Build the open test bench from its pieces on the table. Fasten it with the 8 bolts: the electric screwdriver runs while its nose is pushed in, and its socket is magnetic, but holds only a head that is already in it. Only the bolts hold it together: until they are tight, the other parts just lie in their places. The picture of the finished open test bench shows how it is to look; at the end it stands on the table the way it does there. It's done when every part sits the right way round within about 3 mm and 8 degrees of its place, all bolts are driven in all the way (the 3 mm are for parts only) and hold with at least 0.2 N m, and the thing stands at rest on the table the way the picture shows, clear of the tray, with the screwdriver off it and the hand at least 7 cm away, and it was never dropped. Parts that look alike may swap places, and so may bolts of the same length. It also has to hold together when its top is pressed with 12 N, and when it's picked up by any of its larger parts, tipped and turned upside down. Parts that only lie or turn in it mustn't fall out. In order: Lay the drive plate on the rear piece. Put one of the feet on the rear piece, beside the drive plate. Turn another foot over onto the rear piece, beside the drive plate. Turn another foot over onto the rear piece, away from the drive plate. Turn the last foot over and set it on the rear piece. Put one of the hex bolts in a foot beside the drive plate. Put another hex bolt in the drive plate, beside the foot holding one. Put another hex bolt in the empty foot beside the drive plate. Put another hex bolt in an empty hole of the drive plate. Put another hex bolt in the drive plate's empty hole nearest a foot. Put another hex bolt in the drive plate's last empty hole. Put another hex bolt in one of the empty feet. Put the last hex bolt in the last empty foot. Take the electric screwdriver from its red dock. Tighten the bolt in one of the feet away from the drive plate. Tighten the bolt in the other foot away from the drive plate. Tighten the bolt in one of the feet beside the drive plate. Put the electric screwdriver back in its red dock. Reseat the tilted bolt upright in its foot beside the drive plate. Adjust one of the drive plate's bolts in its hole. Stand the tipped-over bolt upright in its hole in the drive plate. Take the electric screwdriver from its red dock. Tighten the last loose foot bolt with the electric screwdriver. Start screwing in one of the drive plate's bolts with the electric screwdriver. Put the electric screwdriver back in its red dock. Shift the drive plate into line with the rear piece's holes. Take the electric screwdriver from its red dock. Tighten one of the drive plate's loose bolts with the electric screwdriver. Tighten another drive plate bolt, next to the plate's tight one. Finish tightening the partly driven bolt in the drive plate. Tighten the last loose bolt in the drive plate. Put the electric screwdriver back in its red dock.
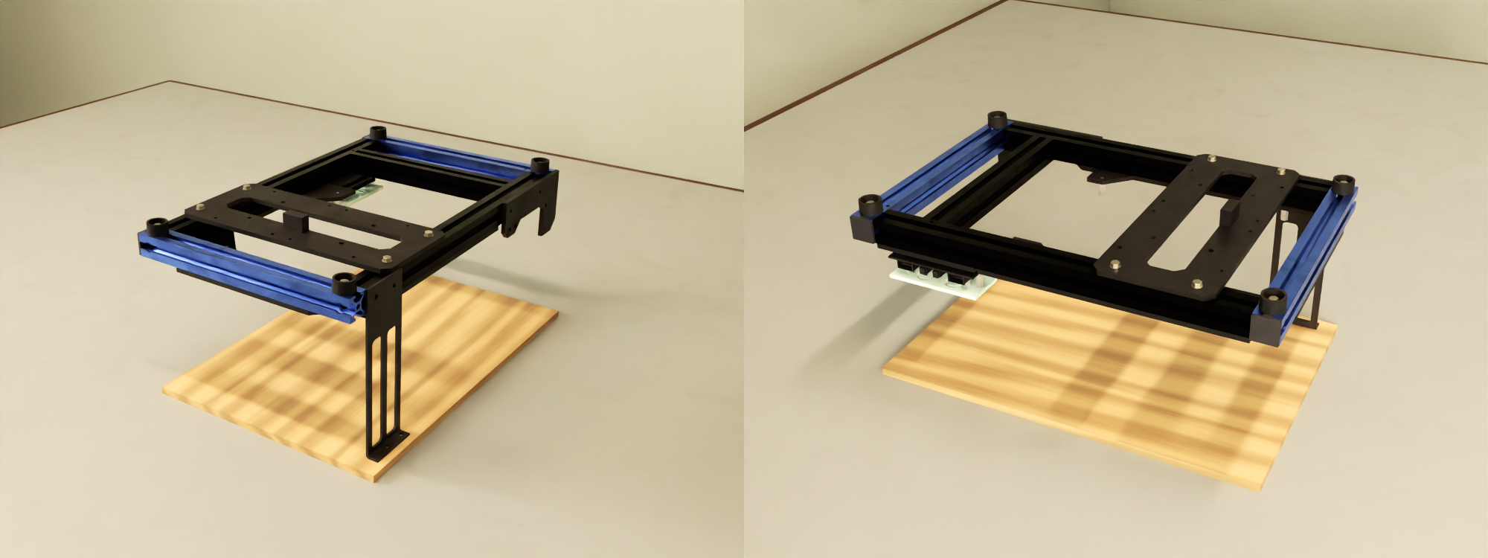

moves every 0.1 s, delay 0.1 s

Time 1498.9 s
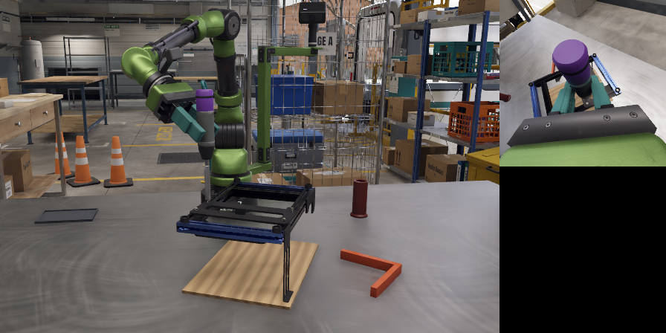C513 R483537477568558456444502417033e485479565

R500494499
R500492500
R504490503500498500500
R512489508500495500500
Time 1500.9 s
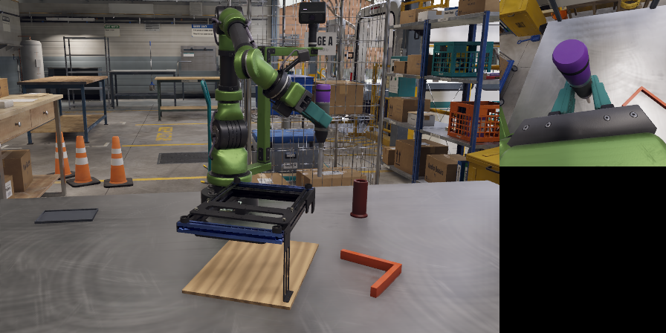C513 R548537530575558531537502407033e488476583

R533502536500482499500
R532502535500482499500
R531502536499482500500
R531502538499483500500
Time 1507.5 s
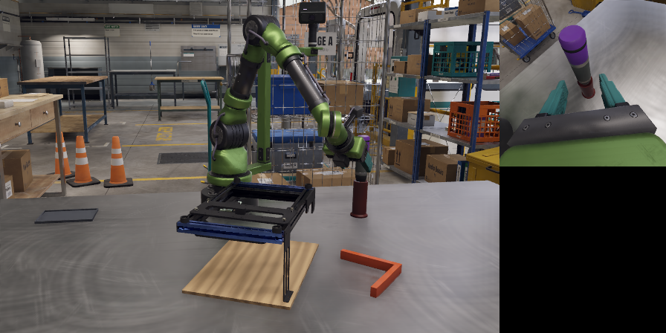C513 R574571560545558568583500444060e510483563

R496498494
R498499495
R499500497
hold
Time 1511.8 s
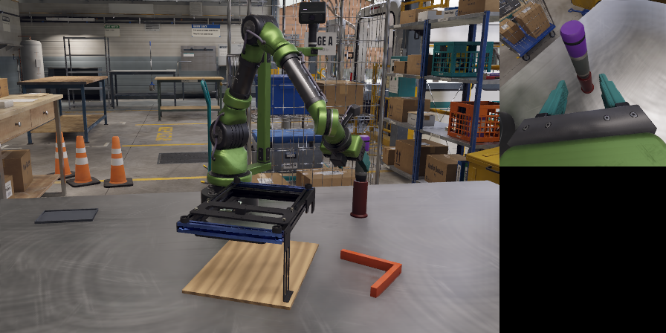C513 R571569556545559567583500445055e509483562

R484491470491499499500
R478490462489499500500
R473490457488499500500
R471491456487499501500
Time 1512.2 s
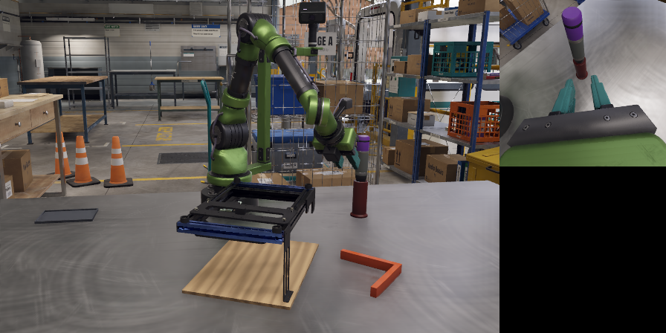C513 R564566543545567559584492446032e505482563

R470492456486499502500
R469493456487499503500
R467494456487498504500
R465494456487498505500
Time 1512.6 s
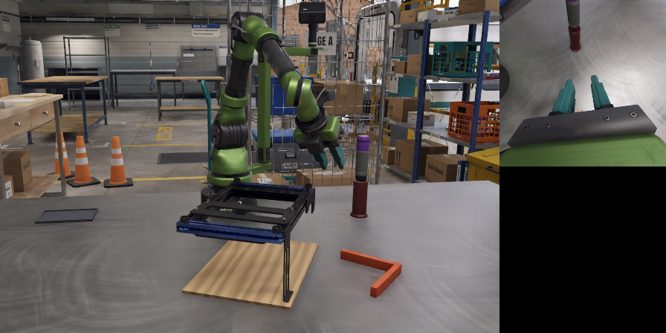C513 R551562524542578545585483450032e501482562

R465495456488499505500
R465497455488499506500
R464499456488498507500
R464499457489498508500
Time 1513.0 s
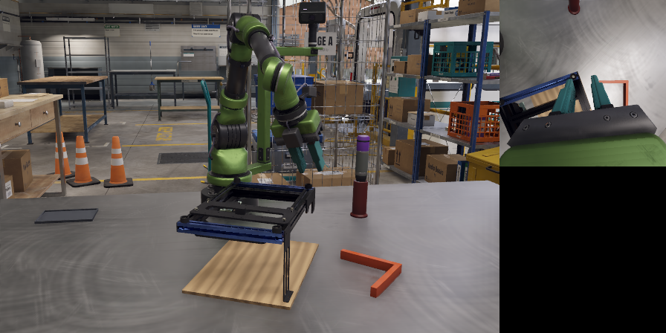C513 R535560503535589530588481456032e499483558

R464499457489498509500
R463499457489498510500
R462500457490498511500
R461500459490498511500
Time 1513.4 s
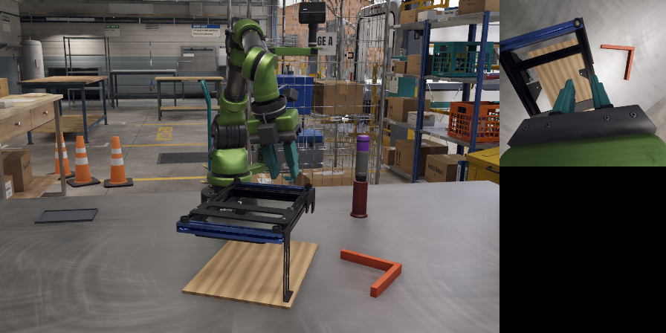C513 R519559484522596516591486462032e499487550

R461501462491498511500
R467504467493498510500
R475508474495499509500
R485511484496500505500
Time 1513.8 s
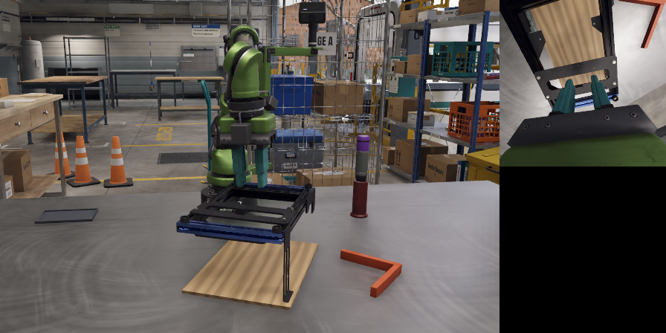C513 R503560467505600504594496466032e499492542

R494512493498500502500
R499511498
R501507500
R501503500
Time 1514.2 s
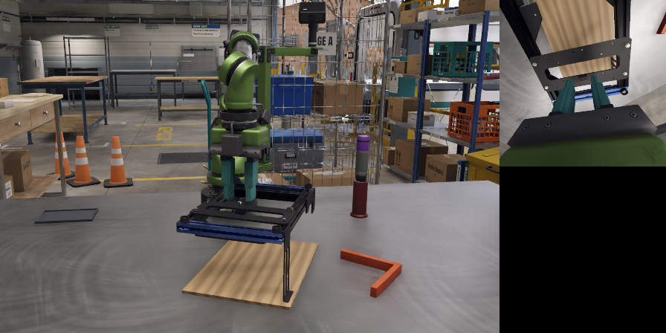C513 R498565463500600501594500466032e499495539

R501501500
hold
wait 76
R500501500500500500496
R500502500
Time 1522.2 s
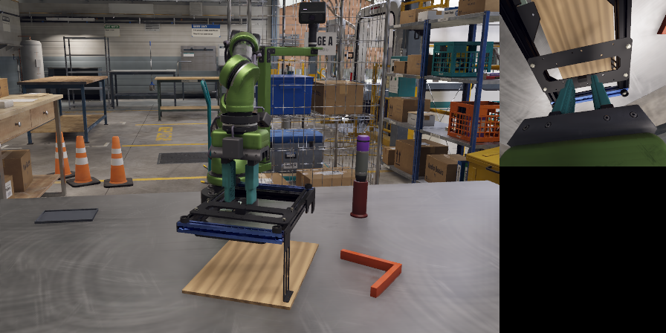C513 R499565463500600500594500466032e499495539

R501505500
R501507500
R500509500
R500509500
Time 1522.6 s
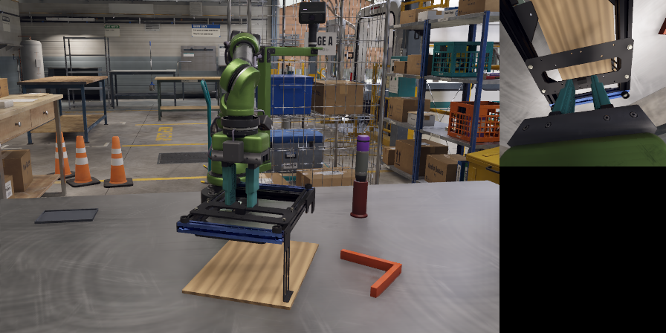C513 R499567463500600501594500466032e499495539

R500508500
R500505500500499500500
R500503500
R500502500
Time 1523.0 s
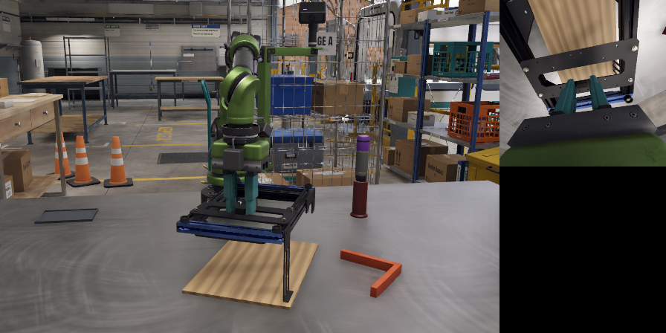C513 R499571463500600500594500467028e499495538

R500502500
R500501500499500500503
hold
hold
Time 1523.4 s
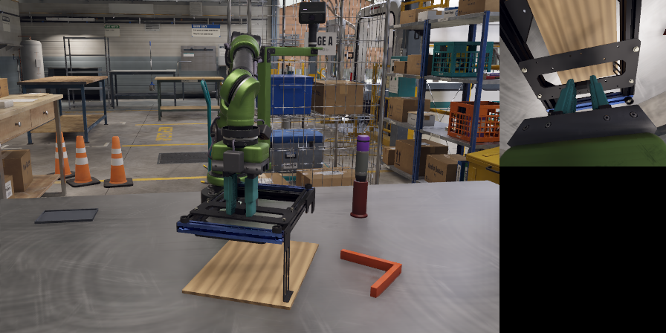C513 R499572463500600500594500467028e499495538

hold
R500500500501500500503
R500500500501500500496
hold
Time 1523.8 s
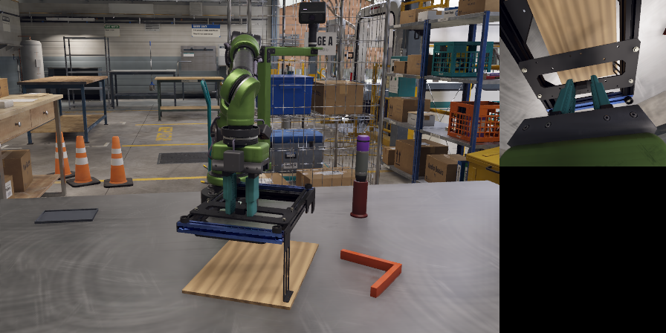C513 R499571463500600500594500467031e499495538

hold
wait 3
R500500500499500500503
hold
hold
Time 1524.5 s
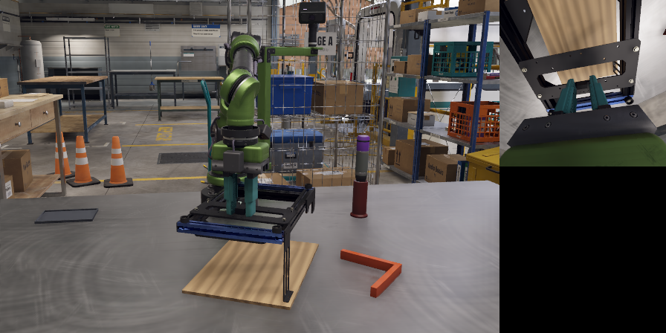C513 R499571463500600500594500467027e499495538

hold
R500500500501500500496
hold
hold
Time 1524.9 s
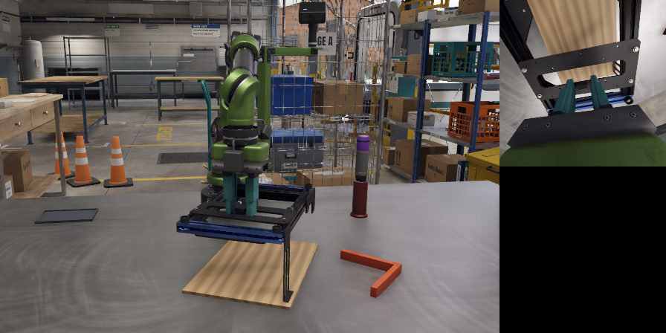C513 R499571463500600500594500467030e499495538

R499499500500500500506
hold
hold
hold
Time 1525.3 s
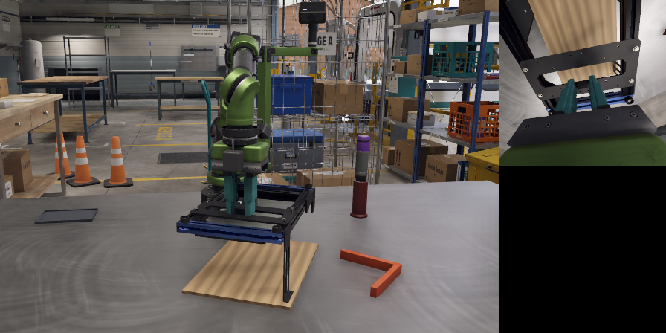C513 R499571463500600501594500467026e499495538

hold
hold
hold
hold
R500500501
hold
R500500500
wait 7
R500500500500500500496
hold
hold
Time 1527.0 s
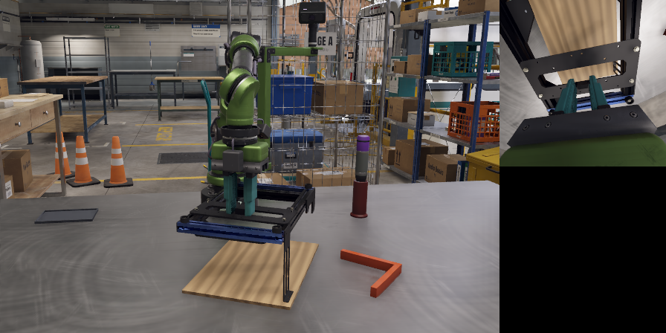C513 R499571463500600501594500467026e499495538

hold
R500500500500500500496
hold
R500500500500500500496
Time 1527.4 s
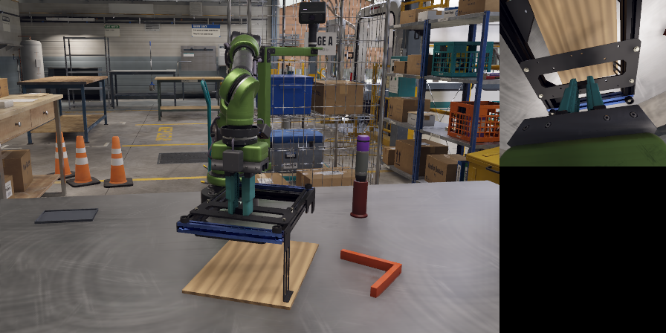C513 R499571463500600501594500467018e499495538

hold
hold
hold
hold
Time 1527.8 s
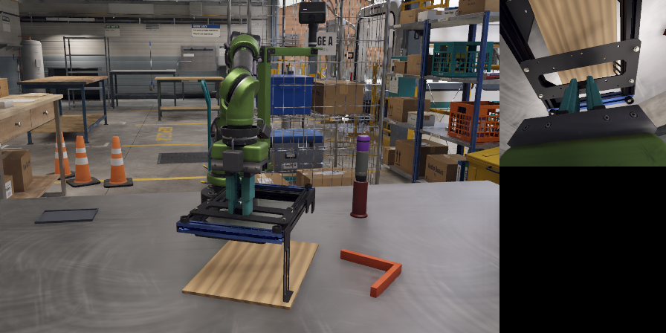C513 R499571463501600501594500467018e499495538

hold
hold
hold
hold
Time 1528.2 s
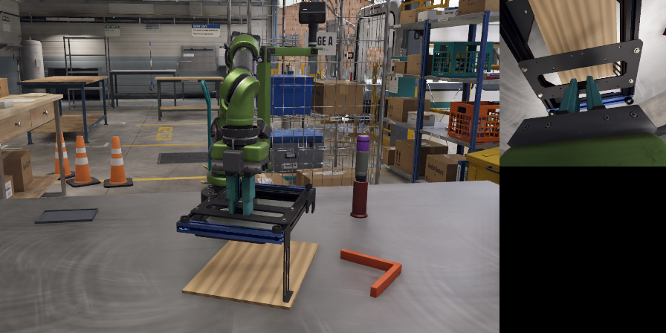C513 R499571463501600501594500467017e499495538

hold
hold
hold
hold
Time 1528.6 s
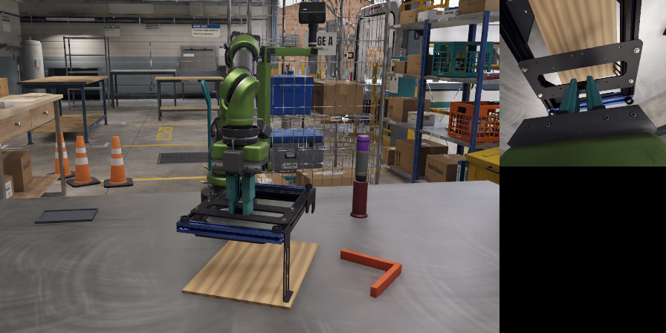C513 R499571463501600500594500467017e499495538

hold
hold
hold
hold
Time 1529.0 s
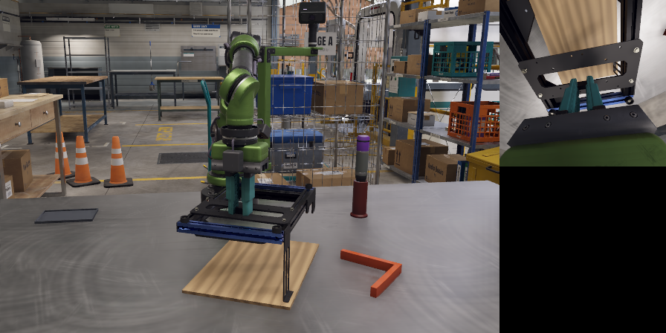C513 R499571463501600500594500467017e499495538

hold
hold
hold
hold
